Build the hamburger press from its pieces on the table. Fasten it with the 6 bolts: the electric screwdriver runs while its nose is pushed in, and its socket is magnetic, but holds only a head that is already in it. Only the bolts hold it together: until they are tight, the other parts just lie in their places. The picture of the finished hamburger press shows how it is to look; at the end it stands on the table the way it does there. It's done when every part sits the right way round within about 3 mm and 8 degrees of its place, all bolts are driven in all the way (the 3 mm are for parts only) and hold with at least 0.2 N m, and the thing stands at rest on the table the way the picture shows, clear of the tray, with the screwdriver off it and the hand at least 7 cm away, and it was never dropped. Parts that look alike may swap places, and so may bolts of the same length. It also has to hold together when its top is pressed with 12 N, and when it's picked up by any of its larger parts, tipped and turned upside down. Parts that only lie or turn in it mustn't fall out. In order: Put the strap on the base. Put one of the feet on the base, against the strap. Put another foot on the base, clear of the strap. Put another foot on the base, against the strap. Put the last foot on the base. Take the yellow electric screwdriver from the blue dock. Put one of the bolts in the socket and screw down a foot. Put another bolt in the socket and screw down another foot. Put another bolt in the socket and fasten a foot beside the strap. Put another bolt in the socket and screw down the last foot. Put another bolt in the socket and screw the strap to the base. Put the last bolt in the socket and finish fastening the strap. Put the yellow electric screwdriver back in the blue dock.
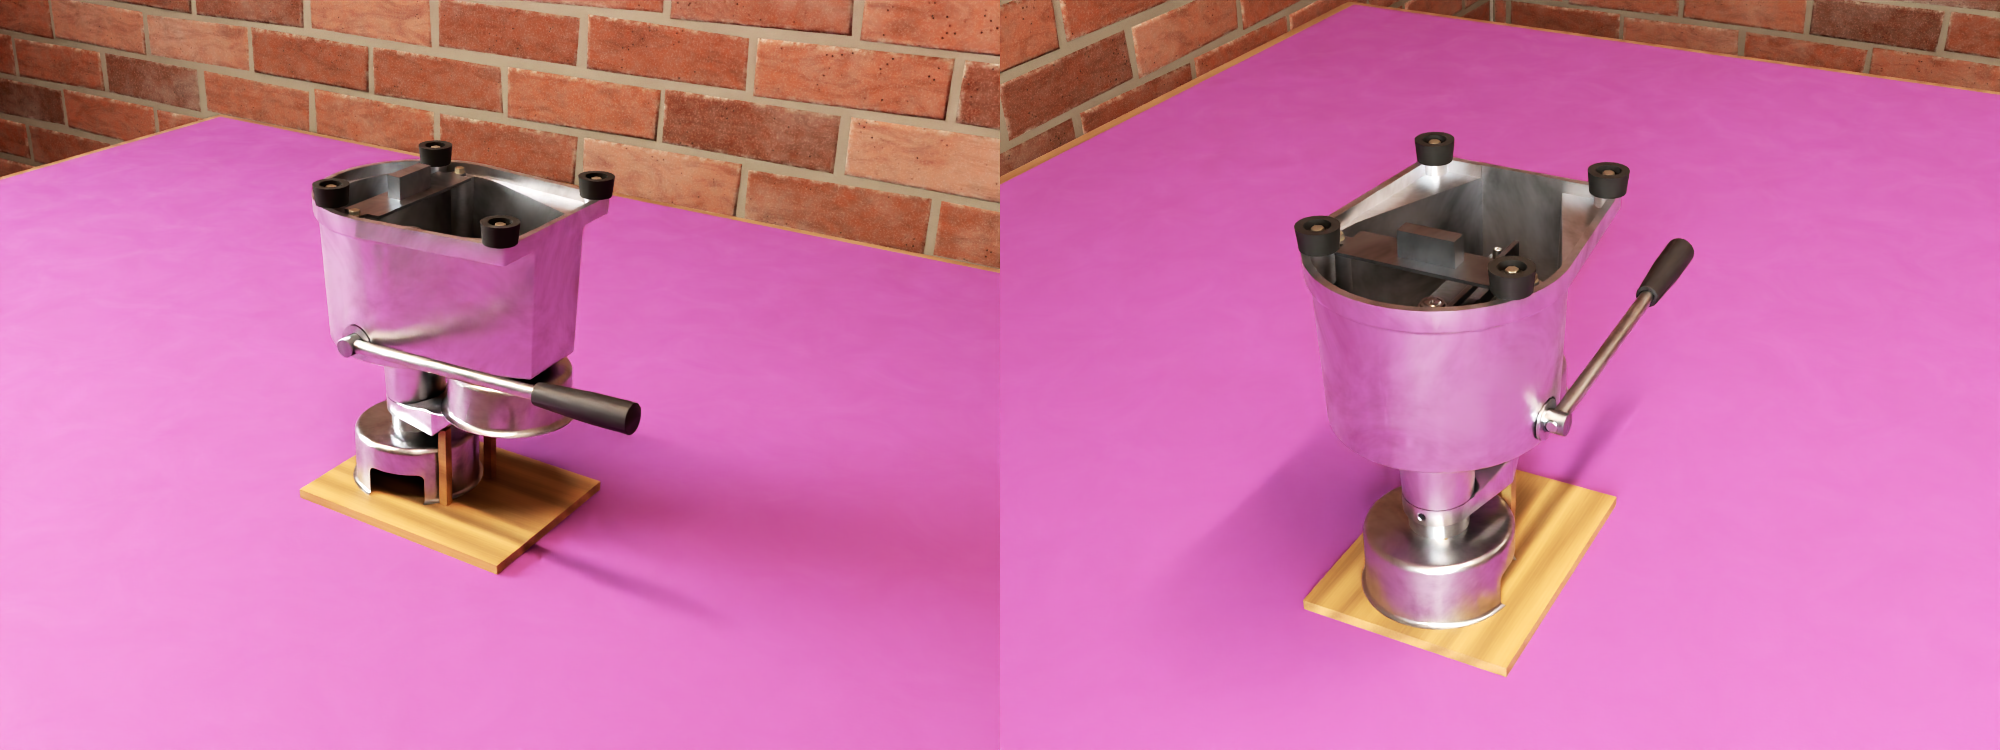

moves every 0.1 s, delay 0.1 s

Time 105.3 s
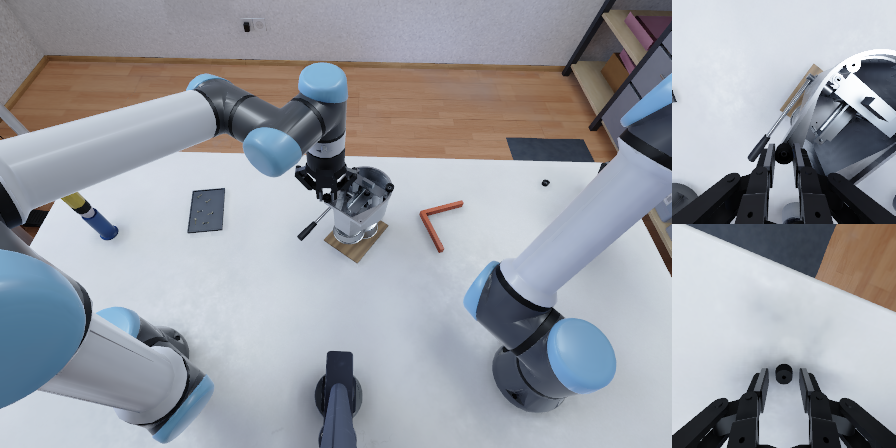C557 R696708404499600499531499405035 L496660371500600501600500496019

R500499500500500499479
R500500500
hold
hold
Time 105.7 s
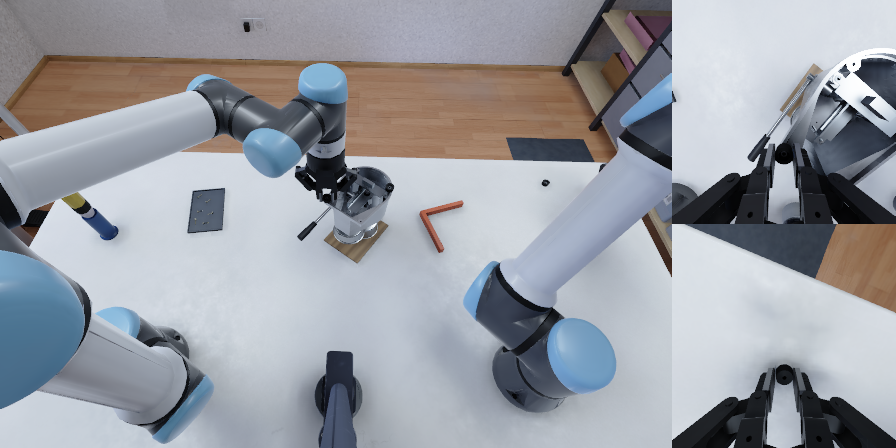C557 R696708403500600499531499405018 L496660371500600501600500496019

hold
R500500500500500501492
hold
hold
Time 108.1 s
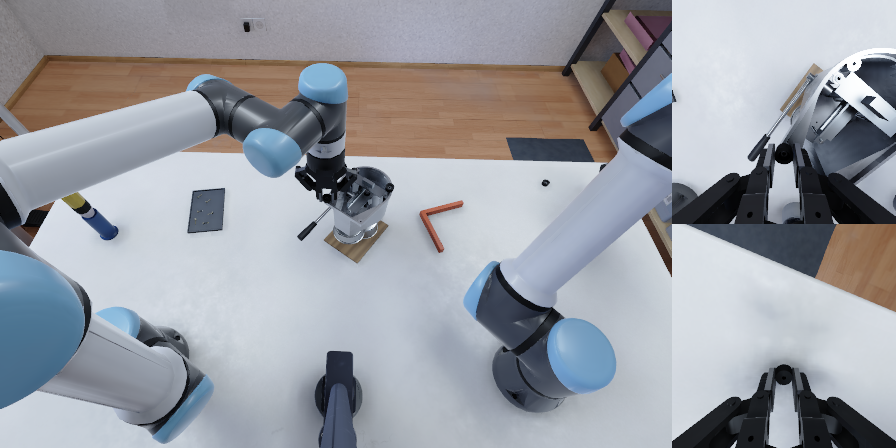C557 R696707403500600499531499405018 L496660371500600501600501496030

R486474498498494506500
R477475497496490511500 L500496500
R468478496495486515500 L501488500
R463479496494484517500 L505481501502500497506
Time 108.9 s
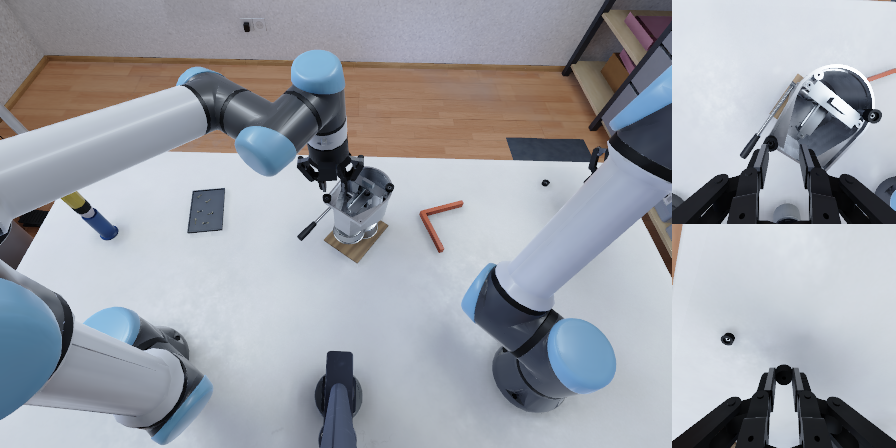C557 R675688401470594484558504419018 L502650372511599510599490495035

R460479495495486520500 L542475506520504475500
R459478495495487521500 L542477506520504475500
R459478495494487521500 L542479507520505474500
R458477495495488520500 L540484506520506475500
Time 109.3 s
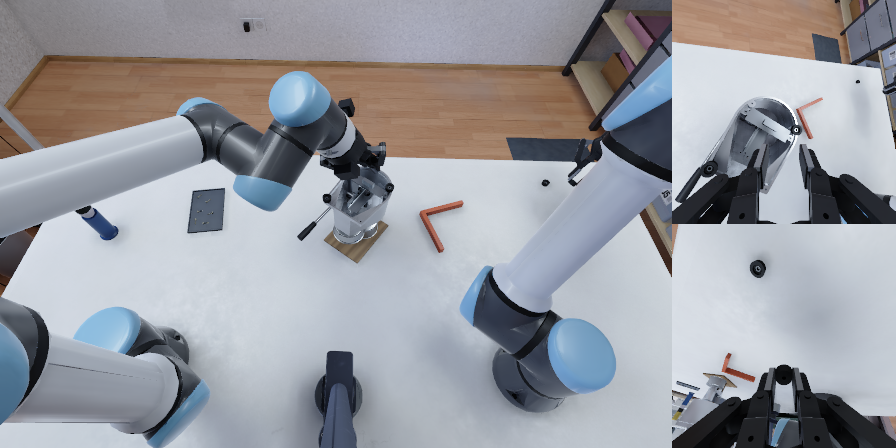C557 R655678398448579468572520433018 L521639375548580537588456481035

R456477495495490520500 L537488506520506475500
R454476495495491520500 L530493505517506478500
R453476495495492519500 L521498503512505484500
R452475495495493519500 L514500501507503490500
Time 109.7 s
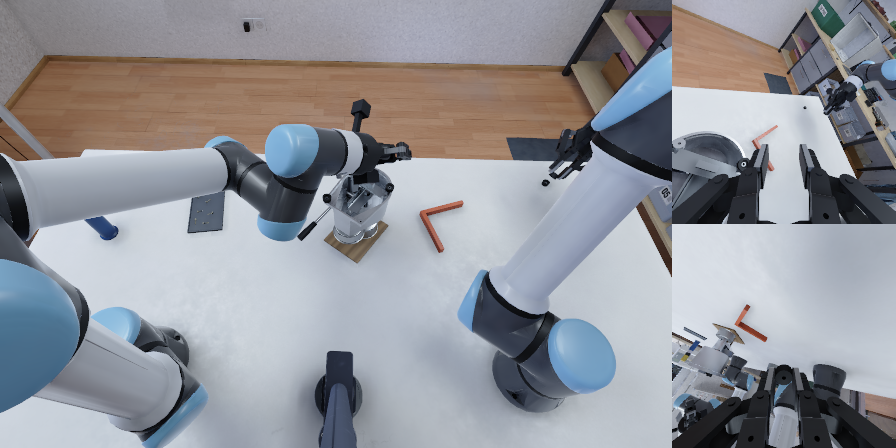C557 R636668396435561454574536443018 L535634377572549549569438461035

R452476495495493519500 L506500501504502495500
R452477495495494520500
R453477495494495521500 L500501500500500499500
R453478495494496521500
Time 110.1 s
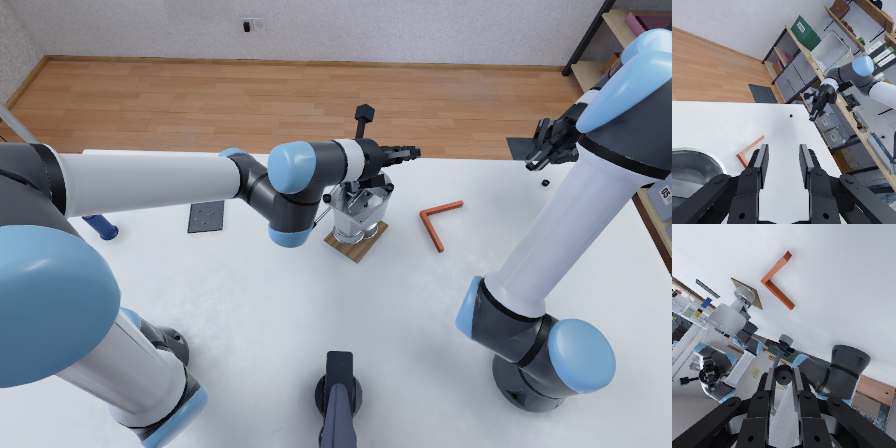C557 R616657394427538444567552447018 L538634377576542550564436457035

R452480495493496522500 L500500500
R451482495492497523500
R451484495491500523500
R452487494490502523500
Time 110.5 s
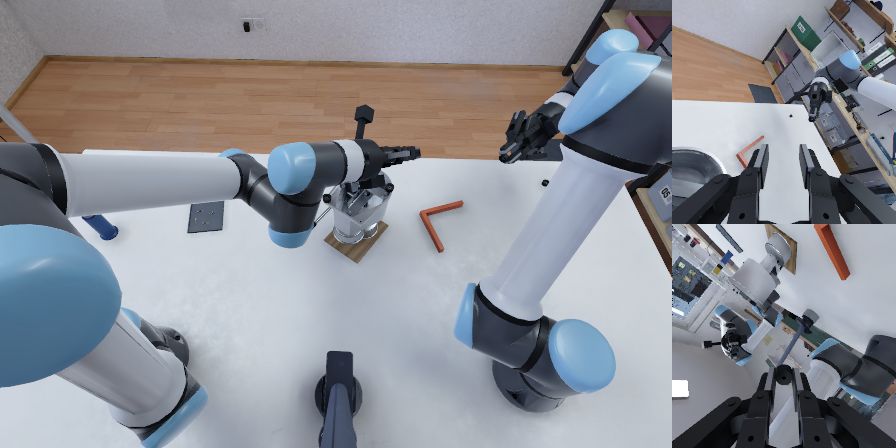C557 R595648392422509438552566445018 L538634377576542550564436457035

R456490495490502522500
R457493496490503520500
R454496497489505517500
R452498496489505514500
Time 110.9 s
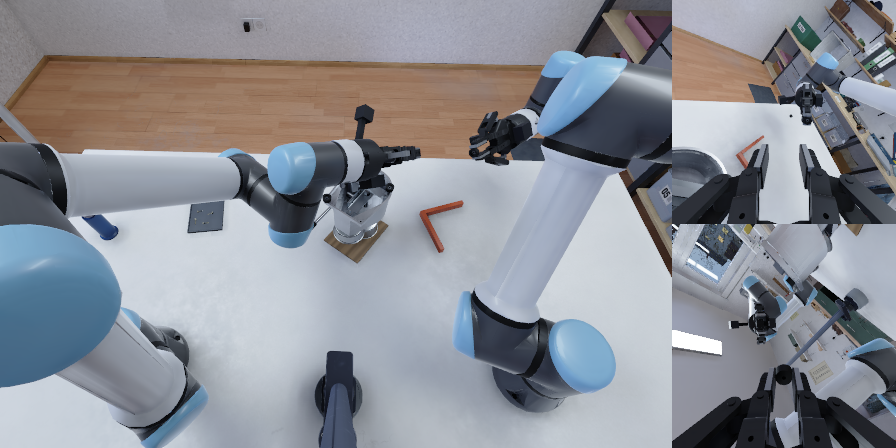C557 R575644390422476442529569434018 L538634377576542550564436457035

R452497493490505512500
R455495491493504509500
R464493490496503504500
R472491490
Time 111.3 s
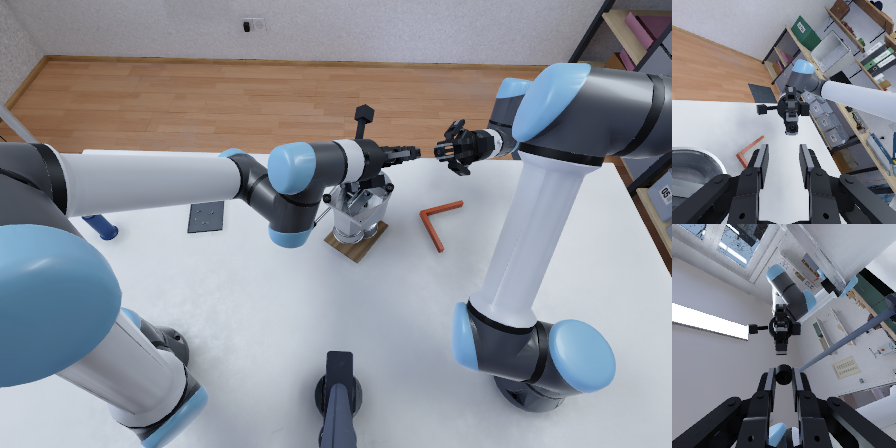C557 R556642387424458450514564425018 L538634377576542550564436457035

R479491491500501500500
R486494493
R494498497
hold
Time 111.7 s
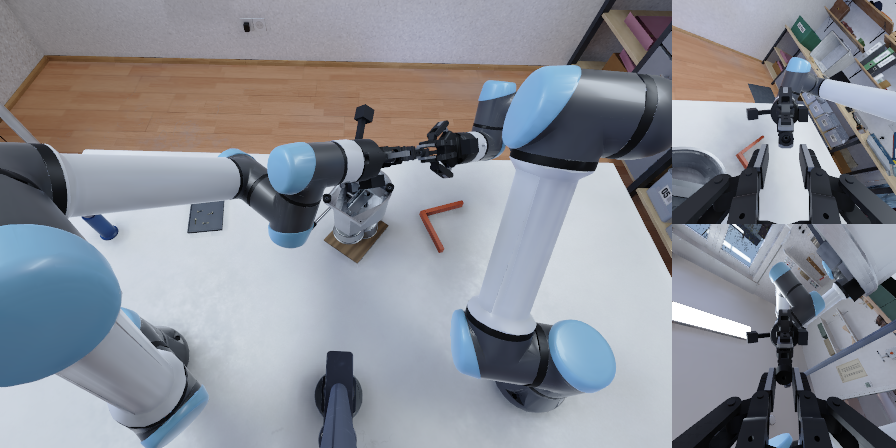C557 R548639384424457451513564424018 L538634377576542550564436457035

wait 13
L501500501
L505502503
L509503505
L509504505
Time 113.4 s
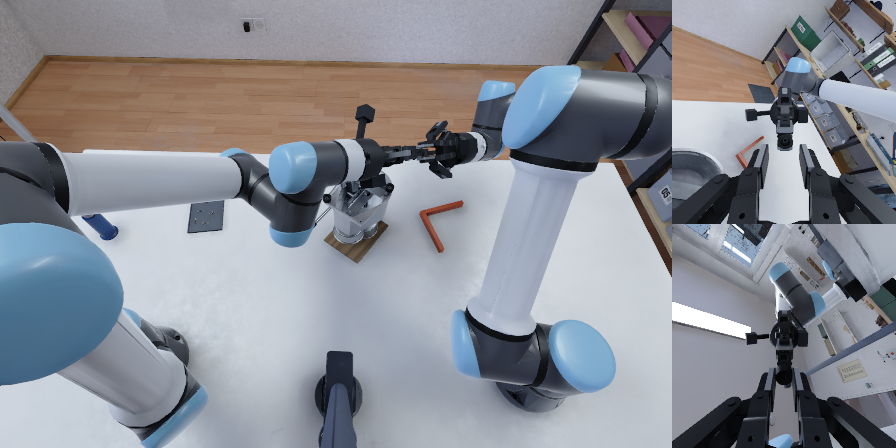C557 R548639384424457451513564424018 L539635378576542550564436457035

L507503504
L506503504
L505502503
hold
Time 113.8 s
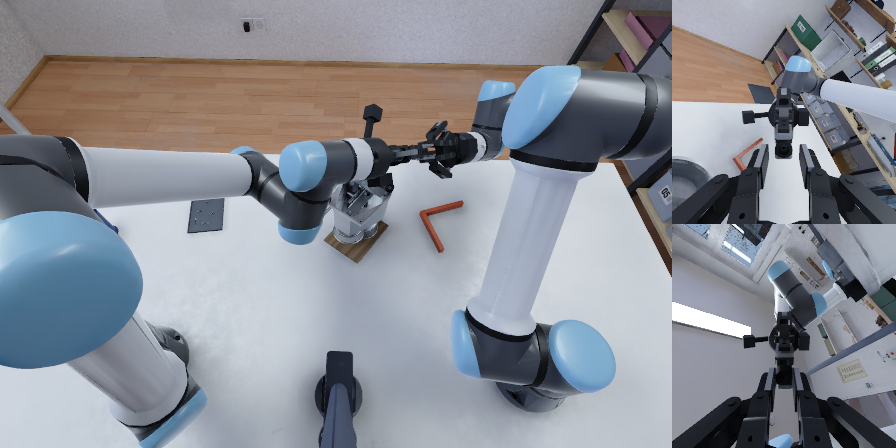C557 R548639384424457451513564424018 L542636380576542550564436457035

L501501501
L500501501500500500477
hold
hold
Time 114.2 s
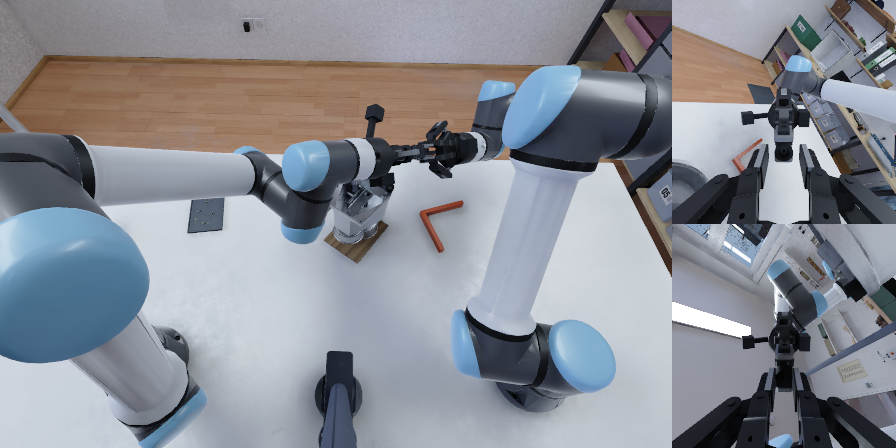C557 R548639384424457451513564424018 L543636380576542550564436457020

L500500500
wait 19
R500500500500500500514
R500500500500500500512
hold
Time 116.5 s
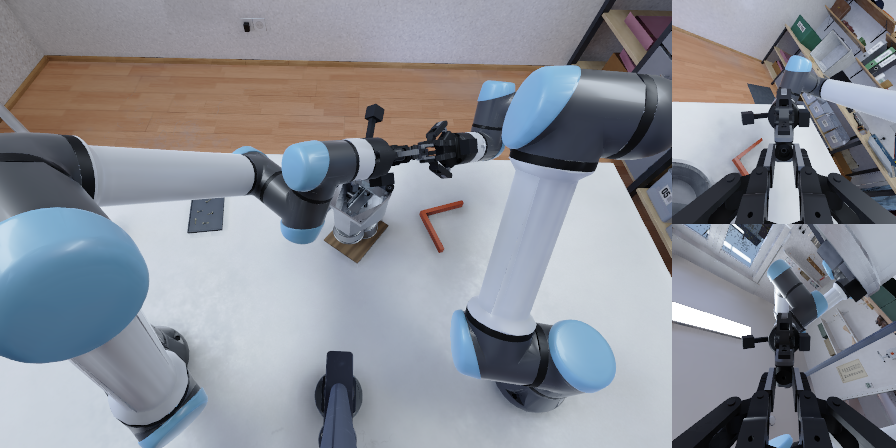C557 R548639384424457451513564424031 L543636380576542550564436457019

hold
hold
hold
R502501501 L498499499
R508504505 L492496496
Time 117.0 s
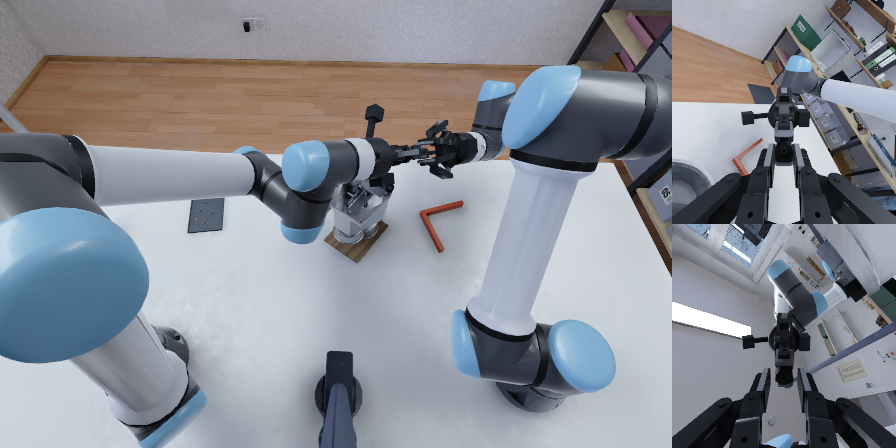C557 R548639384424457451513564424030 L543636380576542550564436457019

R515507509501500500504 L486494497498499503500
R522508511503499500500 L482496502492497509500
R529507512508499499500 L480500507487496516500
R539505513516498498500 L481505509483495521500
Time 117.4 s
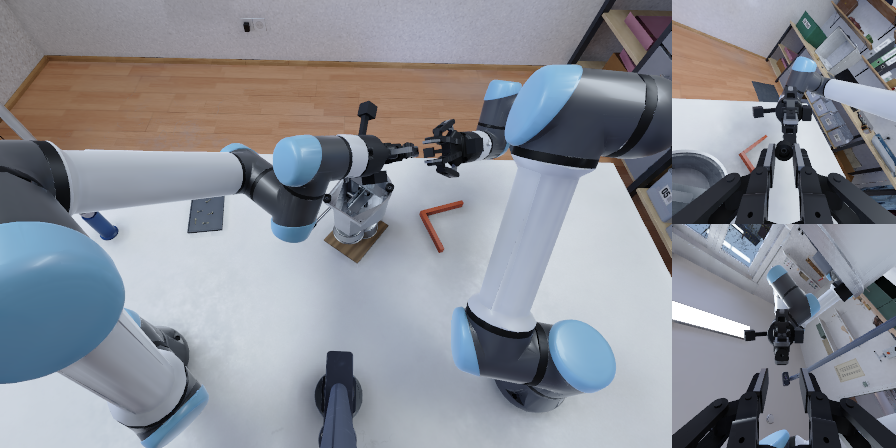C557 R554642387424458450513565425034 L538635380573548549568437461019

R544503512522497496500 L481509510481494524500
R539503510524496495500 L479514511481494525500
R534505509526495494500 L476518513481495525500
R532509510526495492500 L473523514481496524500
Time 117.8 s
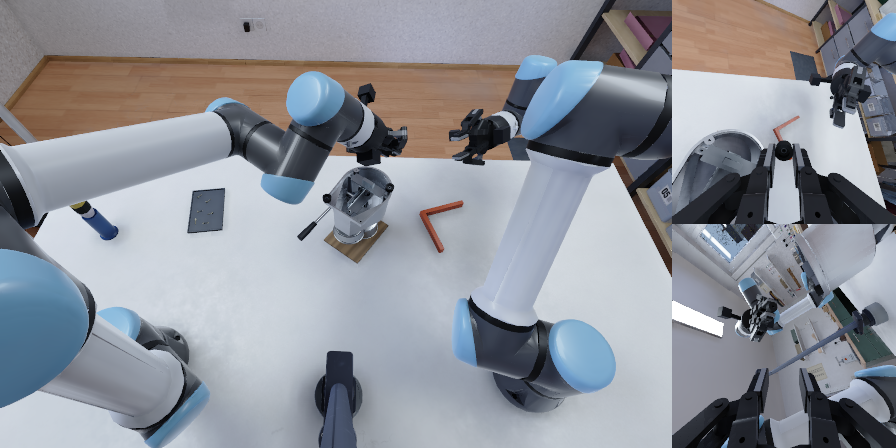C557 R571643392425479438520583448034 L529639385548580537588456482019

R533512510526496491500 L473525513481497524500
R537516511525496489500 L475523513481497523500
R540519512524496488500 L480518510483498520500
R543523513524496487500 L486513507487499516500
